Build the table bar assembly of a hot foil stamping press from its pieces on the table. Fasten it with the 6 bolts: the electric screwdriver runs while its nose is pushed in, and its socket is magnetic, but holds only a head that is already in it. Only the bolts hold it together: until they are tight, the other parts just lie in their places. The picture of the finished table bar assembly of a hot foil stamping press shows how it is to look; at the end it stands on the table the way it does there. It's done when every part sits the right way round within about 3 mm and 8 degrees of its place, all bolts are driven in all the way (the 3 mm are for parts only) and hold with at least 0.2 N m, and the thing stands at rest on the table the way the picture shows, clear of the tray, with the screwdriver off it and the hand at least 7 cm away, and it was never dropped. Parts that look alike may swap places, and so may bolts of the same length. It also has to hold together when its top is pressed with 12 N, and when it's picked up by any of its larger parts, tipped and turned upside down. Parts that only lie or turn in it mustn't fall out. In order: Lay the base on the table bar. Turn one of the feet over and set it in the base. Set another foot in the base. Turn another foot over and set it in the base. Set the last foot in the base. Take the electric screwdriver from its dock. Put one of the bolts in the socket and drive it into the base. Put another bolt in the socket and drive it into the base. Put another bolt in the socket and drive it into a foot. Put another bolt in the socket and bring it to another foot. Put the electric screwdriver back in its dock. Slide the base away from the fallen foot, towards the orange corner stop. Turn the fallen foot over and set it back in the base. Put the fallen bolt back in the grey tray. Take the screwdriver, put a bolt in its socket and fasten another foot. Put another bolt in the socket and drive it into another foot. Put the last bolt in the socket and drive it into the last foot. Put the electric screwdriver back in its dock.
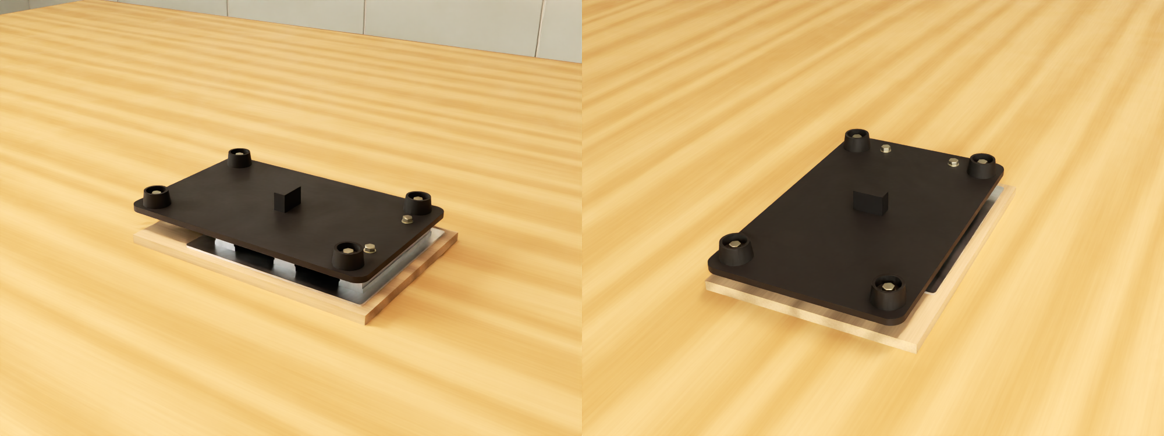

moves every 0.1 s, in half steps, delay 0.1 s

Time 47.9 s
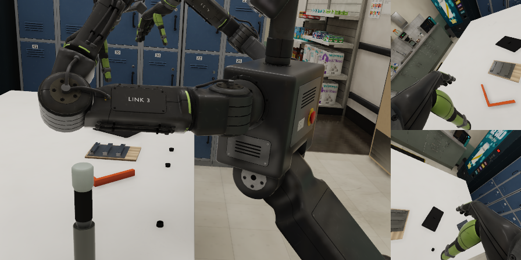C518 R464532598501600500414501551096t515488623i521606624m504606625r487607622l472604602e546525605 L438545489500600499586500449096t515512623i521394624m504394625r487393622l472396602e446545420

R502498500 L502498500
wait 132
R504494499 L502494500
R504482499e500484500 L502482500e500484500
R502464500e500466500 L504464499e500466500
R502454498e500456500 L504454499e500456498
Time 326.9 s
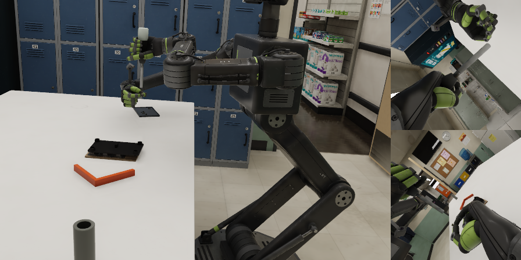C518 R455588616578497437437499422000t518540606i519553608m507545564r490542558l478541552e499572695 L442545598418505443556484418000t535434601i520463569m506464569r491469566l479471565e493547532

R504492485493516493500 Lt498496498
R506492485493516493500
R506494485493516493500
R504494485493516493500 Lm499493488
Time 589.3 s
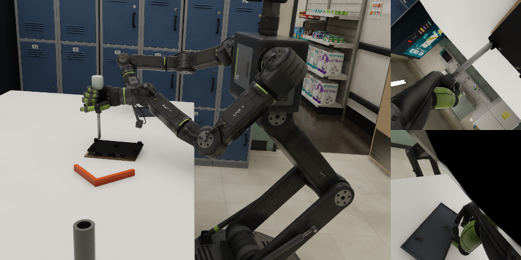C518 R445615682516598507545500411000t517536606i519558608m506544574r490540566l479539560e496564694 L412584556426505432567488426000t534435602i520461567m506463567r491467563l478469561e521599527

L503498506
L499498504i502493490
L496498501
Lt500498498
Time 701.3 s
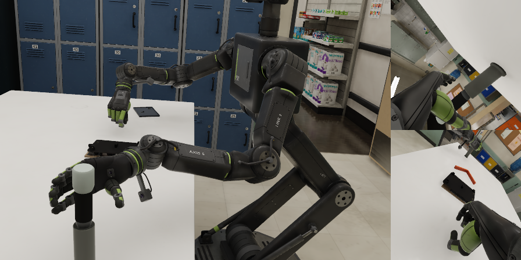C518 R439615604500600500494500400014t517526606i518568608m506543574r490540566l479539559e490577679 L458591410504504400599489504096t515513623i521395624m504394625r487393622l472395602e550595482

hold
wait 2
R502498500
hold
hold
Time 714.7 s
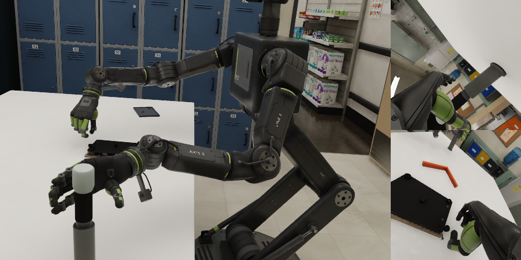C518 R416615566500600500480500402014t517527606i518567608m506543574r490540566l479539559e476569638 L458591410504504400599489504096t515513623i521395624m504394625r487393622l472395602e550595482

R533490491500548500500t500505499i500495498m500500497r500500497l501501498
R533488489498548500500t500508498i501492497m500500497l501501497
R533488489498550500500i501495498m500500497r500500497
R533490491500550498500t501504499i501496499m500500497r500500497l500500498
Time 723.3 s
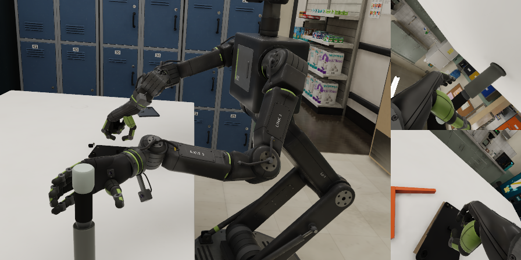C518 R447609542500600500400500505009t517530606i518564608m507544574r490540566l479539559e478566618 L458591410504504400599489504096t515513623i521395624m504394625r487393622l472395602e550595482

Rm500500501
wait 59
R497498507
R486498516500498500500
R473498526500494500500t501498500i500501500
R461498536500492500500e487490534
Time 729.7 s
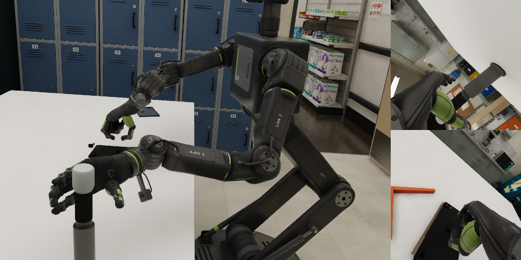C518 R445609544500600500400500504009t517530606i518564608m507544574r490540566l479539559e477566621 L458591410504504400599489504096t515513623i521395624m504394625r487393622l472395602e550595482

R449498542500492500500t500497500i500503500
R442502545498490500500
R438508549498488500500t499498500i499503500
R439514555500490502500
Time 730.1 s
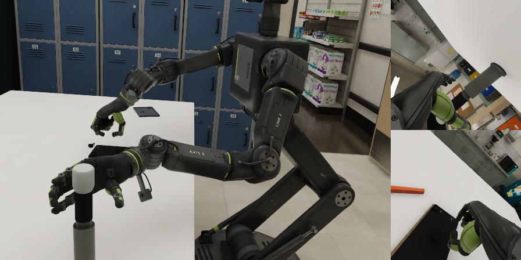C518 R435609552501600500400501498013t517527606i518567608m507544574r490540566l479539559e475564629 L458591410504504400599489504096t515513623i521395624m504394625r487393622l472395602e550595482

R447518552500490502500t500499500i500501500
R456518545500492500500
R463516536498494500500
R471510526498494500500e497496519
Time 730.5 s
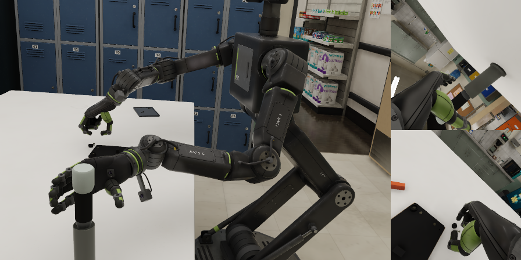C518 R421614564500600500401500490015t517526606i517568608m507544574r490540566l479539559e475566639 L458591410504504400599489504096t515513623i521395624m504394625r487393622l472395602e550595482

R481506521
hold
hold
hold
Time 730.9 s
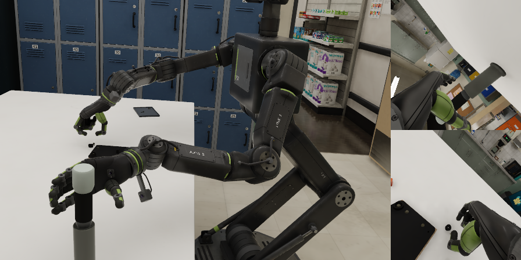C518 R418615567500600500401500488015t517526606i517568608m507544574r490540566l479539559e474565641 L458591410504504400599489504096t515513623i521395624m504394625r487393622l472395602e550595482

hold
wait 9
R500506502
R498520502
R498532500
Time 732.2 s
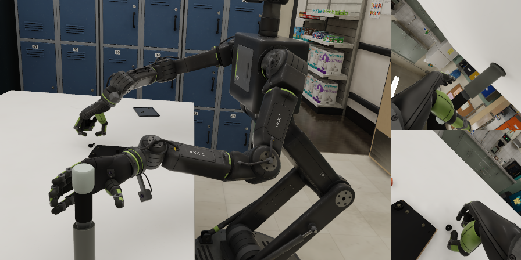C518 R418616567500600500401500488015t517526606i517568608m507544574r490540566l479539559e474565641 L458591410504504400599489504096t515513623i521395624m504394625r487393622l472395602e550595482

R498530500
R498526502
R501524504
R503518504
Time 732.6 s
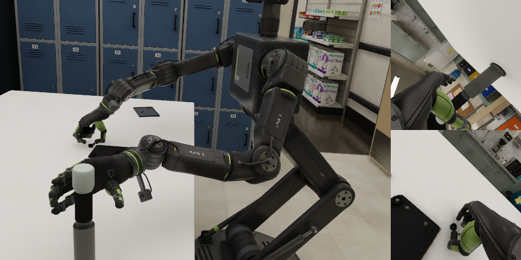C518 R417623567500600500401500488015t517526606i517568608m507544574r490540566l479539559e475569640 L458591410504504400599489504096t515513623i521395624m504394625r487393622l472395602e550595482

hold
hold
Rt500504500i500496500
R500498502t500502500i500497499m500500499
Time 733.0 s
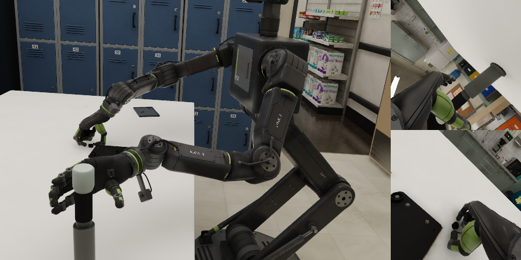C518 R417625567500600500401500488015t517526606i517568608m507544574r490540566l479539559e476570640 L458591410504504400599489504096t515513623i521395624m504394625r487393622l472395602e550595482

Rt500504499i500496498m500500497r500500497l500501498
Rt501504498i501496498l501500497
Rm500500497r500500497l501501497
Rt500503500m500500497r500500497l501501498
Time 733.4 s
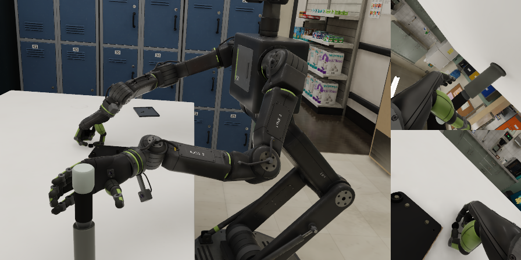C518 R417625567500600500401500488007t518531605i518563606m507544571r490540563l479539557e476570640 L458591410504504400599489504096t515513623i521395624m504394625r487393622l472395602e550595482

Rt500502500i500498500m500500497r500500497l500500498
Rt500502500i500497500m500500497r500500497l500500498
Rt500503499m500500497r500500497l500500498
Ri500497499m500500497r500501497l500501498
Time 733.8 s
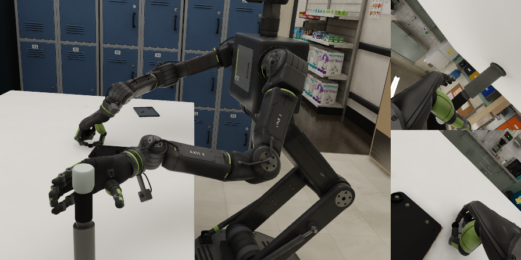C518 R417625567500600500401500488005t518533605i518562607m507544567r490540560l479540554e476570640 L458591410504504400599489504096t515513623i521395624m504394625r487393622l472395602e550595482

Rt500504499i500496499m500500497l500501498
Rm500500497r500501498l500501498
Rt500503499i500497499m500501499r500502499
hold
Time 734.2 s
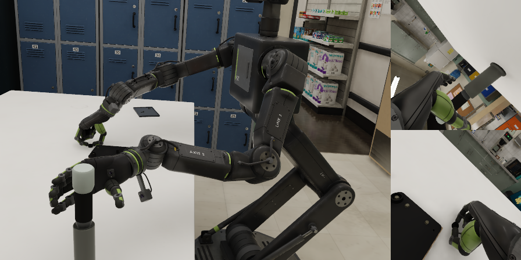C518 R417625567500600500401500488004t518533606i518561607m507544564r490541557l479541552e476570640 L458591410504504400599489504096t515513623i521395624m504394625r487393622l472395602e550595482

Rm500500501r499501501l500500501
Rm500500501
Rm500500501
hold
Rm500500501
hold
R502496502t501503499
R502488502
R503480504i500497500
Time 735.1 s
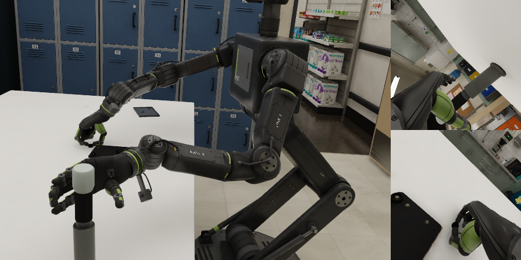C518 R417625567500600500401500488005t518533606i518561607m507545566r489542558l478541552e476570640 L458591410504504400599489504096t515513623i521395624m504394625r487393622l472395602e550595482

R505478509t500504499
R510482515500498500500t500505498i501496499m500500499
R518488530m500500498r500500499l500500499
R528494542i501495498
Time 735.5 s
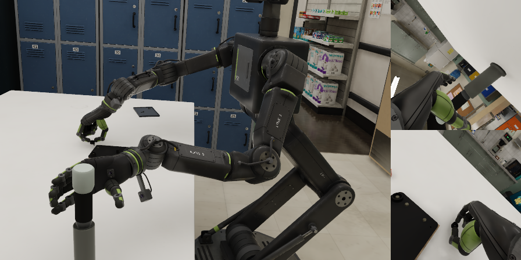C518 R419621569500600500401500487004t518534606i518561608m507545565r489542558l478541552e475569642 L458591410504504400599489504096t515513623i521395624m504394625r487393622l472395602e550595482

R533496550r500501498e504500556
R536498553m500500499
R538500555
R540502557
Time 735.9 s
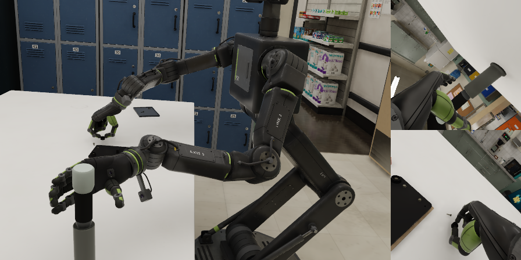C518 R426621580500600500401500487004t518534606i518561608m507545563r490543556l478541551e477569655 L458591410504504400599489504096t515513623i521395624m504394625r487393622l472395602e550595482

R538498553
R533496546
R525500537
R518506526
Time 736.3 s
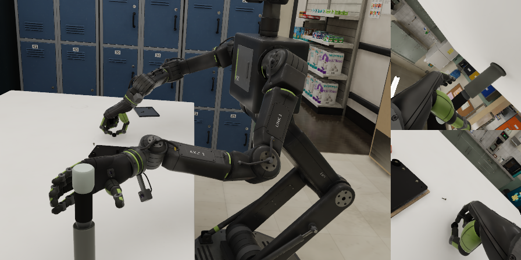C518 R434621590500600500401500487004t518534606i518561608m507545563r490543556l478541551e480570667 L458591410504504400599489504096t515513623i521395624m504394625r487393622l472395602e550595482

R510510515e504498512
R503512508
R501512504
R502512502
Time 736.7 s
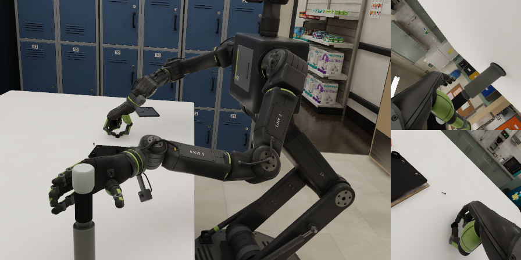C518 R436624593501600500401501487004t518534606i518561608m507545563r490543556l478541551e482570671 L458591410504504400599489504096t515513623i521395624m504394625r487393622l472395602e550595482

R502506502
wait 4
Rt500502499i500498499
Rt500499500i500501500
Rt500497501i500502500
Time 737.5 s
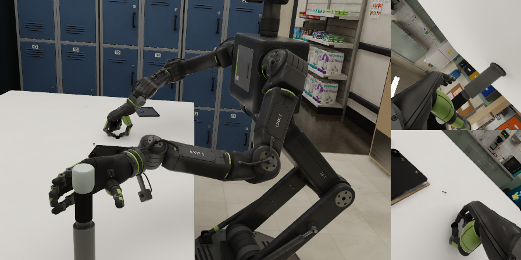C518 R436625593500600500401500487004t517533606i518561608m507545563r490543556l478541551e482571671 L458591410504504400599489504096t515513623i521395624m504394625r487393622l472395602e550595482

Rt500496501i500503500
hold
Rt500499499
Rt500496500i499504500m500499504r500498503l500499502
Ri499504500m500500506r500497504l501497503
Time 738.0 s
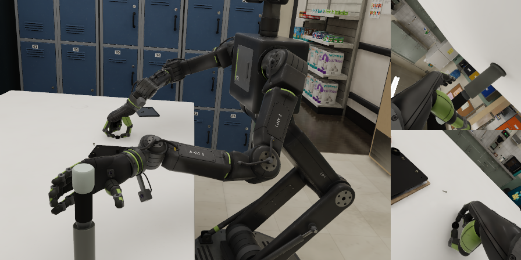C518 R436625593501600500401501487010t517530606i518564607m507544563r490543556l478541551e482571671 L458591410504504400599489504096t515513623i521395624m504394625r487393622l472395602e550595482

Rm500500506r500498506l501498505
Rm500500506
R500492502m500499505l500500503
R500482502r500500502
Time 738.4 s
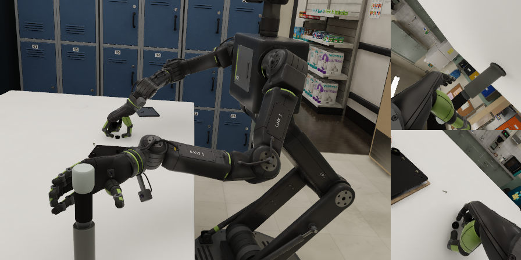C518 R436625593501600500401501487015t517526606i517568608m507544570r490540562l479539556e482571671 L458591410504504400599489504096t515513623i521395624m504394625r487393622l472395602e550595482

R500472502r500500502l500500502
R500468502m500500501r500500502
R500470502r500500502l500500502
R500474502
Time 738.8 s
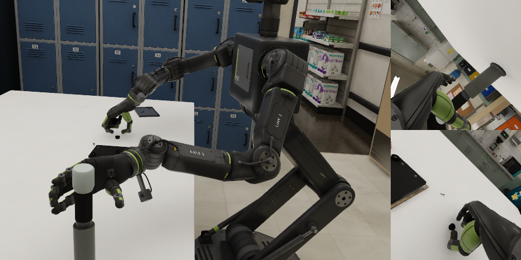C518 R436620593500600500401500487014t517526606i517568608m507543574r490540564l479539559e482569671 L458591410504504400599489504096t515513623i521395624m504394625r487393622l472395602e550595482

R500480502
R502490502
hold
hold
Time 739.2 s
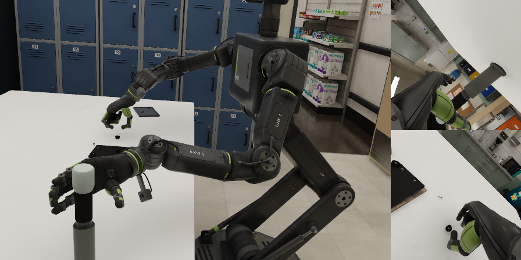C518 R436616593500600500401501487015t517526606i517568608m507543574r490540566l478539560e481568671 L458591410504504400599489504096t515513623i521395624m504394625r487393622l472395602e550595482

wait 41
R500498502502498502500
R500500502508494503500
R502502500517488504500
R502504500525480505500
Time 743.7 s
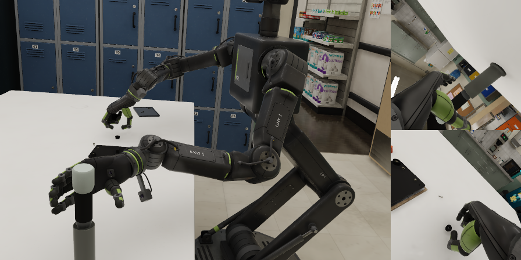C518 R435617593500600503401500485015t517526606i517568608m507543574r490540566l478539560e481567671 L458591410504504400599489504096t515513623i521395624m504394625r487393622l472395602e550595482

R502506500529476508500e487484478
R500506500532474512500
R502506500534472513500
R502506502536470515500
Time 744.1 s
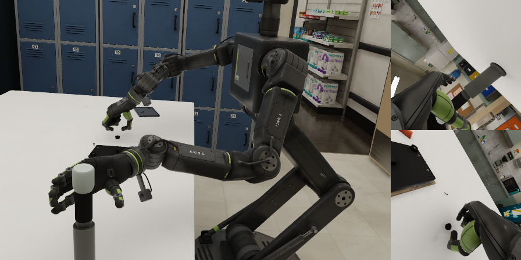C518 R435618594492597523405500468015t517526606i517568608m507543574r490540566l478539560e478565666 L458591410504504400599489504096t515513623i521395624m504394625r487393622l472395602e550595482

R502506502535470517500
R502506502533470520500
R504506499531470520500
R502506502527474518500e494492487
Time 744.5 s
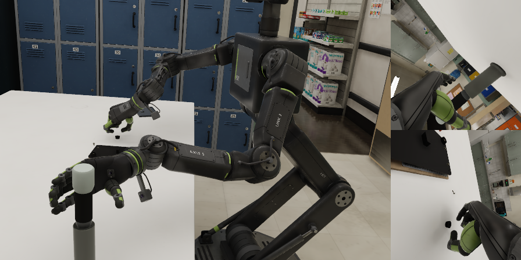C518 R435620594472585544415500447015t517526606i517568608m507543574r490540566l478539560e476563661 L458591410504504400599489504096t515513623i521395624m504394625r487393622l472395602e550595482

R502506502521480517500
R502508502514486512500
R502512502509490507500
R502516502
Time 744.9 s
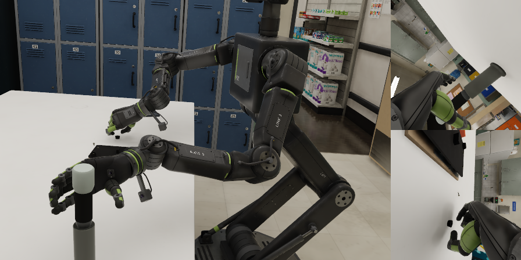C518 R434621594455573552424500434015t517526606i517568608m507543574r490540566l478539560e475563659 L458591410504504400599489504096t515513623i521395624m504394625r487393622l472395602e550595482

R502518500500498502500t500502500
Rt500503499i500497499m500500499r500500499l501500499
Rt500505498i501495498m500500497r500500497l501500497
hold
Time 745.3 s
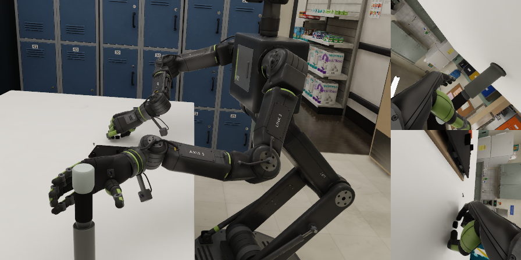C518 R434624594452571552426500432012t517528606i517566607m507543574r490540565l479539559e476564659 L458591410504504400599489504096t515513623i521395624m504394625r487393622l472395602e550595482

Rt500503499m500500497r500500497l501500497
Rt500502500i500498500m500500497r500500497l501500497
Rm500500497
Rt500502500i500498500m500500497r500501497l500500498
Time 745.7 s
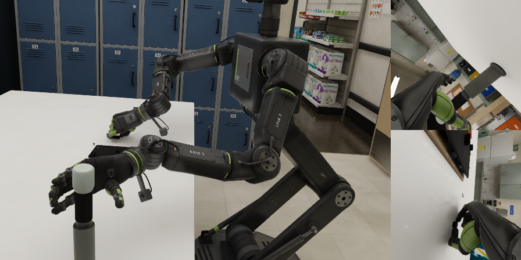C518 R434624594452571552426500432006t517532605i518563606m507543570r490540562l480539556e476564659 L458591410504504400599489504096t515513623i521395624m504394625r487393622l472395602e550595482

Rt500503500i500497500m500500497l500500498
Rm500500497r500501497
Rt501503499i501497499m500500497l500501498
Rt501504499i501496499m500501498r500501498
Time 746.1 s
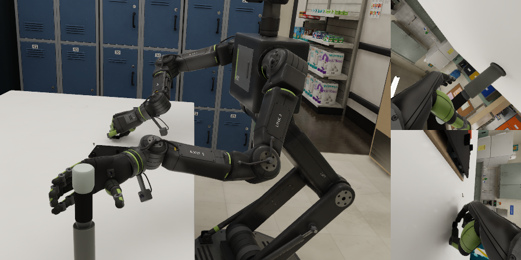C518 R434624594452571552426500432004t517533605i518562607m507543565r490541558l479539553e476564659 L458591410504504400599489504096t515513623i521395624m504394625r487393622l472395602e550595482

Rm500501498l500501499
Rm500501499r500501499l500501499
Rm500501499r500501499
Rl500501500
